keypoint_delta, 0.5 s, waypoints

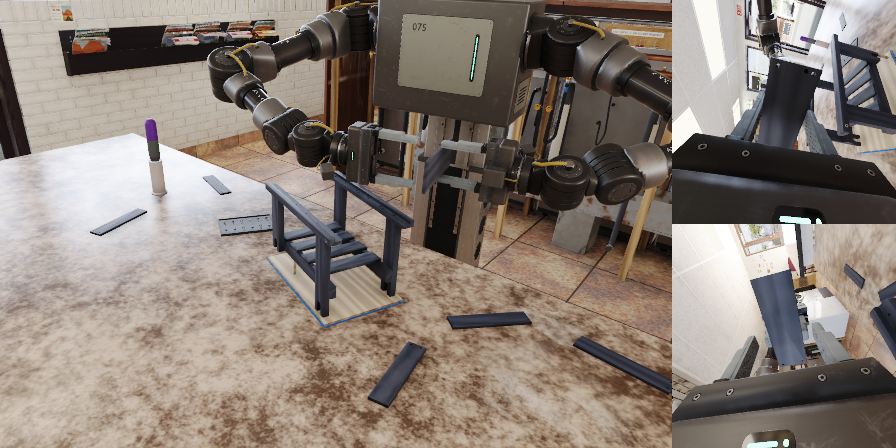R 148 309 902, 90 0 -43, 0 100 0, 75. L 215 308 902, -90 0 44, 0 100 0, 56. Base. Camera 624, 1 44 90, 100 -3 0

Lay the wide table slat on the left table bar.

R479501515495498489496498489 L475499502505490510505512510 B500500570
